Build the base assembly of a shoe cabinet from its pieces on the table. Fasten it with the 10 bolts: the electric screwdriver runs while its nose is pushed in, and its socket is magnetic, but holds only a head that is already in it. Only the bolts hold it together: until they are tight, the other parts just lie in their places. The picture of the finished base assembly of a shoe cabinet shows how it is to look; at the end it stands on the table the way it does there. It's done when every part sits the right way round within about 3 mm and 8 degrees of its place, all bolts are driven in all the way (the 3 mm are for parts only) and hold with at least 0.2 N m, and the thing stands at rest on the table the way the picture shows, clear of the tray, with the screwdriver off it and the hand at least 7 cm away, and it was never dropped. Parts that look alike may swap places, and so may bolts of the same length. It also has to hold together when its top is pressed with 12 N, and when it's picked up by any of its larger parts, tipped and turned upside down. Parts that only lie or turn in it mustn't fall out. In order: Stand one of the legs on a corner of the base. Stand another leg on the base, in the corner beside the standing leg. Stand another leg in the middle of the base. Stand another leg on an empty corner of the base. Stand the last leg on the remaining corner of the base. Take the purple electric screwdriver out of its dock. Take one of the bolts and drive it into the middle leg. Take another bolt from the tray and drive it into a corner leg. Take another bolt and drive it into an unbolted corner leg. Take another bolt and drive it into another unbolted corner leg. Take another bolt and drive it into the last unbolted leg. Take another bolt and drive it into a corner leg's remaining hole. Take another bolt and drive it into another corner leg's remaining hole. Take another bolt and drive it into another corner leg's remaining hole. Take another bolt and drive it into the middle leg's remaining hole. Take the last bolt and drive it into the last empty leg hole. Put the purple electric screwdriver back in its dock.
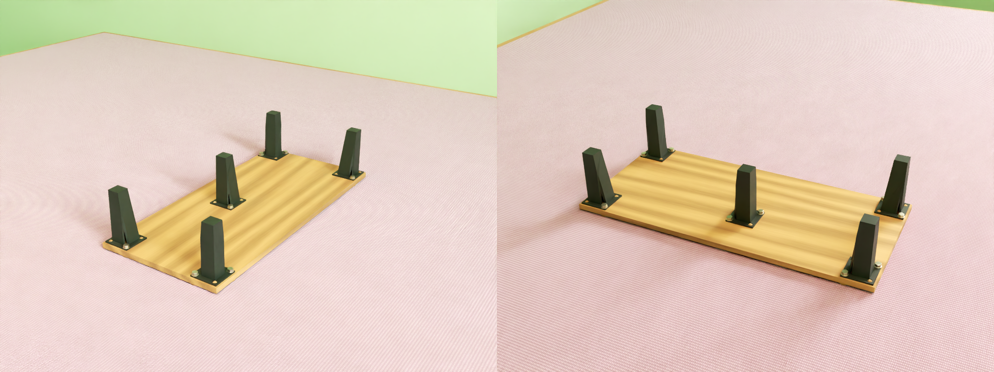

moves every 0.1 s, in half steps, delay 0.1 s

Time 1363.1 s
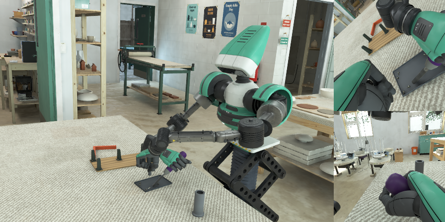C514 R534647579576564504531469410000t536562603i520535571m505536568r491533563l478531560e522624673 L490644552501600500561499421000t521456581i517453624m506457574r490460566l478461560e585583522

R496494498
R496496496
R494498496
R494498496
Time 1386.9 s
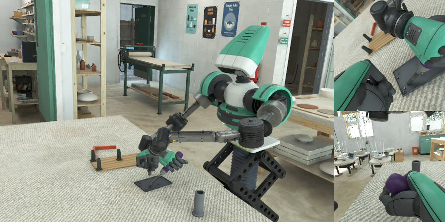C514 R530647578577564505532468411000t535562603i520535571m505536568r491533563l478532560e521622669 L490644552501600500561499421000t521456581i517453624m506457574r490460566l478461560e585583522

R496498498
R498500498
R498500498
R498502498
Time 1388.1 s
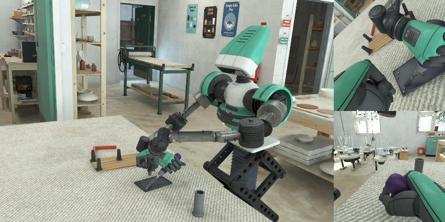C514 R527652580571570508541467415000t536562603i520535571m505536568r491533563l478532560e520621668 L490644552501600500561499421000t521456581i517453624m506457574r490460566l478461560e585583522

R506514502494500508500
R504508502l499510489
hold
R498500500
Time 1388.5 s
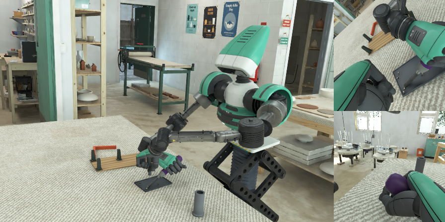C514 R528655580567574505543466416000t536562603i520535571m505536568r491532563l478531560e521622670 L490644552501600500561499421000t521456581i517453624m506457574r490460566l478461560e585583522

hold
hold
R500498500
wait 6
Rl500511489
hold
hold
hold
Rr500511491
R500498500502500500500
R496500506508494508500
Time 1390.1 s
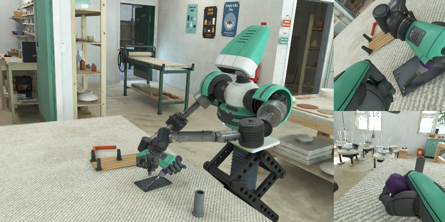C514 R528654580567574505543466416000t536562603i520535571m505536568r491532563l478532560e521622670 L490644552501600500561499421000t521456581i517453624m506457574r490460566l478461560e585583522

R492504512517488515500
R492502510516488513500i501510484
Rr499512492e488486492
R504496496494504494500
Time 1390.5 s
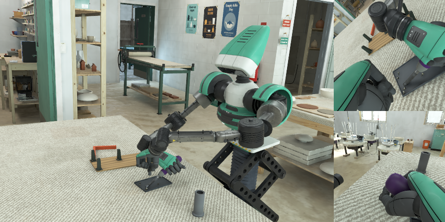C514 R526655582561578516550477417000t536562603i520535571m506536568r491532563l478532560e519619668 L490644552501600500561499421000t521456581i517453624m506457574r490460566l478461560e585583522

R508496490480514487500
R510496486473518483500r498511492
R507496484473520481500
R504496488482514487500
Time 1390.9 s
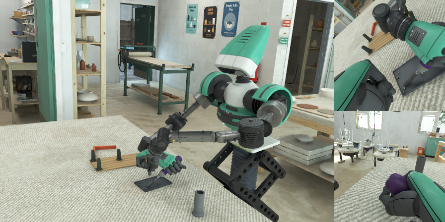C514 R528655580567574503543465417000t535563603i519535571m506536568r491533563l478532560e521622671 L490644552501600500561499421000t521456581i517453624m506457574r490460566l478461560e585583522

hold
R498502504506494504500i502510484
R498504510518486511500m501509488
R500502512518488511500
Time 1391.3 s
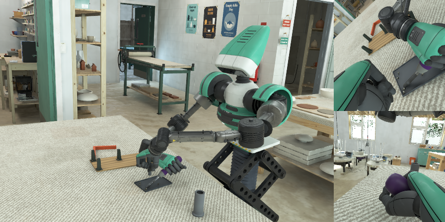C514 R528654578570571495537457417000t535563603i519535571m506536568r491532563l478532560e523624671 L490644552500600500561499421000t521456581i517453624m506457574r490460566l478461560e585583522

R506502510
R517502515500498506500
R529502521492500510500
R531502521490500514500
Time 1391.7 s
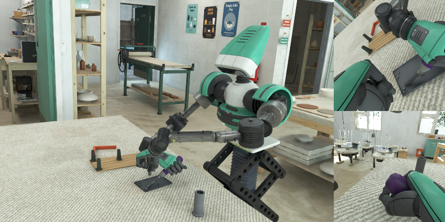C514 R530656582565576504545466417000t535563603i520535571m506536568r491532563l478532560e522624675 L490644551501600500561499421000t521456581i517453624m506457574r490460566l478461560e585583522

R525500517490500512500
R514498510494500508500
R506498504
Re494494504
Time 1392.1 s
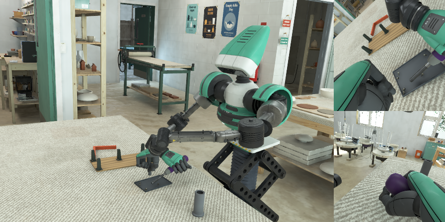C514 R534656585559580499547465419000t535563603i520535571m506536568r491532563l478532560e523625680 L490644552501600500561499421000t521456581i517453624m506457574r490460566l478461560e585583522

hold
hold
hold
hold
hold
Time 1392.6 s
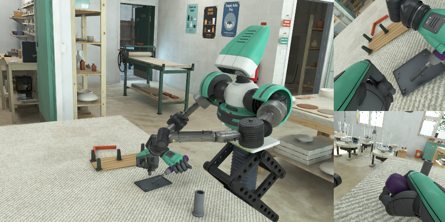C514 R534656585559580500547465419000t535563603i520535571m505536568r491532563l478532560e522624680 L490644552501600500561499421000t521456581i517453624m506457574r490460566l478461560e585583522

hold
hold
hold
hold
hold
Rm500509489
hold
hold
hold
hold
Ri502510483
hold
Rl499510489
Rm501509489
hold
Rr499512492
hold
hold
hold
hold
hold
hold
Rl500511489
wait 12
Rr499511491
hold
hold
hold
hold
hold
hold
hold
hold
Rr499512492
hold
hold
hold
hold
hold
hold
hold
hold
hold
Rr498511492
Rm501509488
hold
hold
hold
hold
hold
Ri503510484
hold
hold
hold
Ri502510484
Rr499512492
Rm501509489l499510488
hold
hold
hold
hold
hold
hold
Ri501510484
Rl500511489
hold
hold
hold
hold
hold
hold
hold
hold
hold
R502496502r499511491
R508492508
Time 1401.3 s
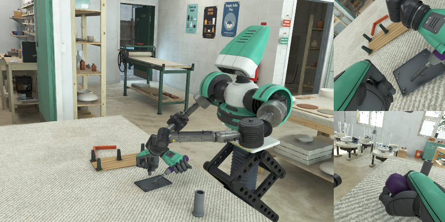C514 R534656585559580500547465419000t535563603i519535571m506536568r491533563l478532560e522624680 L490644552501600500561499421000t521456581i517453624m506457574r490460566l478461560e585583522

R517490517
R527496537498498502500i502510484
R534502557498496500500
R536506569498494500500
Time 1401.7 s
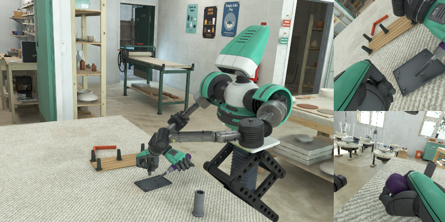C514 R539656590559581500547465419000t535563603i520535571m506536568r491532563l478531560e523625685 L490644551501600500561499421000t521456581i517453624m506457574r490460566l478461560e585583522

R534504569498492500500
R534506565500492500500
R530506557500494500500r499512492
R523504541500496500500
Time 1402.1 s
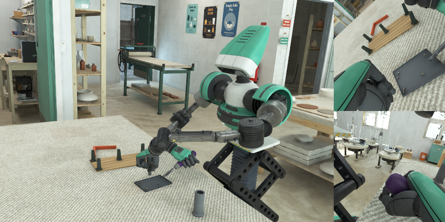C514 R546657604559581502551464422000t535562603i520535571m506536568r491532563l478531560e527625698 L490644552501600500561499421000t521456581i517453624m506457574r490460566l478461560e585583522

R515500524
R508498510500498500500
hold
hold
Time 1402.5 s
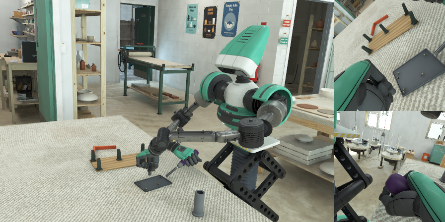C514 R549658609560580502552464422000t535562603i520535571m506536568r491533563l478532560e529624704 L490644552501600500561499421000t521456581i517453624m506457574r490460566l478461560e585583522

hold
hold
hold
hold
hold
hold
hold
Ri502510483
hold
hold
hold
hold
Rr498511492
hold
hold
hold
hold
hold
hold
hold
Rm500509489
hold
hold
hold
Rr499512492
hold
hold
hold
Rm501509489
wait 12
Rl499510489
hold
hold
hold
hold
hold
hold
Ri502510484r499511491
hold
hold
hold
Rl500511489
Rr499512492
hold
hold
hold
hold
hold
hold
hold
hold
hold
Rm501509489
hold
hold
hold
hold
hold
L502504506
L505512516
L513528532
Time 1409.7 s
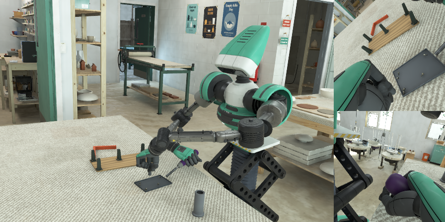C514 R549658608560580503552464423000t536562603i520535571m506536568r491533563l478532560e529624703 L490644552500600500561499421000t521456581i517453624m506457574r490460566l478461560e585583522

L520540547
L522548559
L522550565
L518548557498500500500
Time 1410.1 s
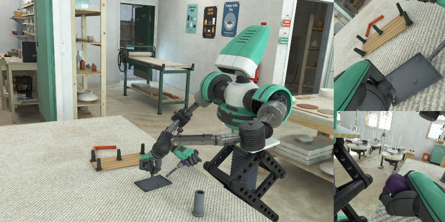C514 R549658608560580503552464423000t536562603i520535571m506536568r491533563l478532560e529624703 L494651561501600500561499421000t521456581i517453624m506457574r490460566l478461560e586586522

L513540544
L509532524
L504522508e498504502
L506514498
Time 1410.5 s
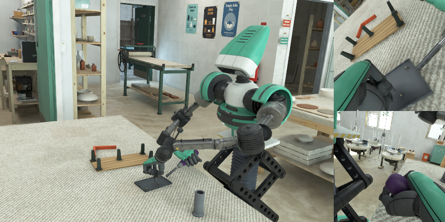C514 R549658608560580503552464423000t536562603i520535571m506536568r491533563l478532560e529624703 L497660570501600499561499421000t521456581i517453624m506457574r490460566l478461560e586590523

L508506496
L510500496
L510498498
L508500498
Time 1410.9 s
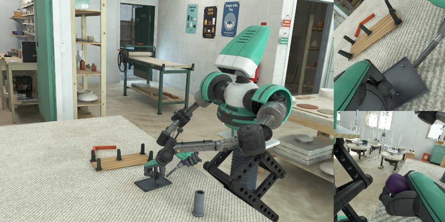C514 R549658608560580503552464423000t536562603i520535571m506536568r491533563l478532560e529624703 L498662569500600499561499421000t521456581i517453624m506457574r490460566l478461560e587590522

L506500498
Ri501510483
hold
L500492500
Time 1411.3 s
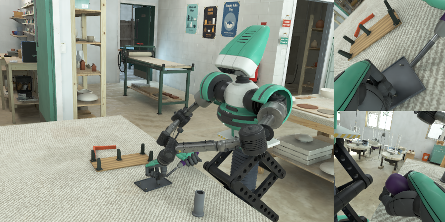C514 R549658608560580503552464423000t535563603i519535571m505536568r491533563l478532560e529624704 L499662569500600499561499421000t521456581i517453624m506457574r490460566l478461560e588590522

L500480500
Rr498511492 L494466488
L487456470
L480450453
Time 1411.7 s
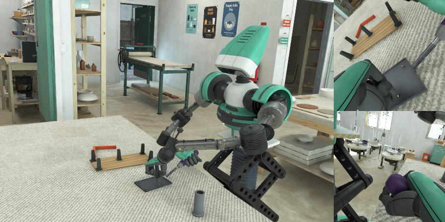C514 R549658608560580503552464423000t535563603i519535571m505536568r491532563l478532560e529624704 L499659568500600499561499421000t521456581i517453624m506457574r490460566l478461560e588588522

L476450443
Ri502510483 L474450439
L474452445e488480502
L479462459
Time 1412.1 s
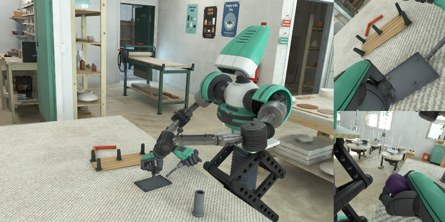C514 R549658608560580503552464423000t535563603i519535571m505536568r490532563l478532560e529624704 L494649557500600499561499421000t521456581i517453624m506457574r490460566l478461560e587585521

L483476475
L492488486
hold
Rr499512492 L500498500
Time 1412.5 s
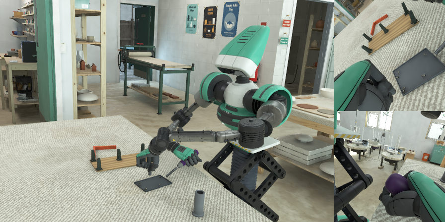C514 R549658608560580503552464423000t535562603i519535571m505536568r490532563l478532560e529625704 L490643551501600499561499421000t521456581i517453624m506457574r490460566l478461560e585583522

hold
hold
hold
hold
Rl499510489
hold
hold
hold
hold
hold
hold
hold
hold
Ri502510484l500511489
hold
hold
hold
hold
hold
hold
hold
Rr499511491
hold
hold
hold
hold
hold
Rr499512492
hold
hold
hold
Rm501509488
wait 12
Ri502510483
hold
hold
hold
hold
hold
Rl499510488
hold
hold
hold
hold
hold
Rl500511489
Rm500509489
hold
hold
Rm501509489r498511492
hold
hold
hold
R500496496500502500500
R500490488500506498500
